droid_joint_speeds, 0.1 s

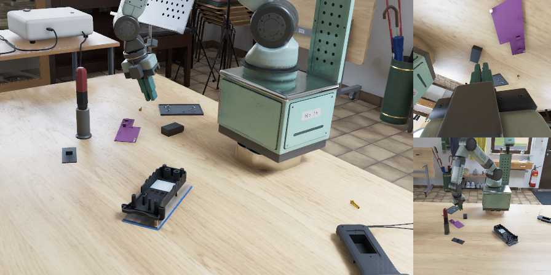R joints 54 41 7 120 -22 38 -62, 203 -311 885, -31 12 -94, 51 -82 -27, 6. Camera 1019 914 1405, -59 -70 -40, -78 63 6

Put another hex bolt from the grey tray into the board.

[-1.03, 0.31, -0.45, -0.23, -0.57, -0.22, 0.83, 1.00]
